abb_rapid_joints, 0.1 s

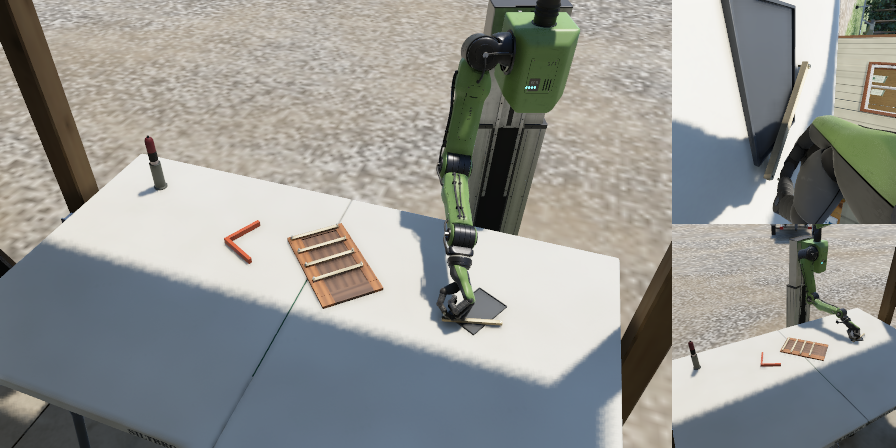R joints 17 9 72 -35 -67, 640 -293 28, 48 -67 -57, 71 68 -20, 0, tips 17 39 106, 19 52 108, 7 44 68, -10 41 61. Torso joints 733. Base. Camera 1631 -554 1197, -76 -2 -65, -2 100 -1
MoveAbsJ [17.2,8.8,72.0,-34.9,-66.7], vmax, fine, tool0;
g_MoveTo 0.0;
Set_thumb [17.3,39.0,105.9];
Set_index [19.3,51.6,107.8];
Set_middle [6.8,44.0,68.1];
Set_ring [-9.8,41.2,61.0];
Set_torso [732.9];
Set_base [0.0,0.0,0.0];

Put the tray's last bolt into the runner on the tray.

MoveAbsJ [17.6,8.8,70.6,-33.5,-66.0], vmax, fine, tool0;
Set_thumb [17.4,40.9,105.0];
Set_index [19.9,49.5,105.9];
Set_middle [6.7,44.0,68.8];
Set_ring [-9.8,41.2,60.9];
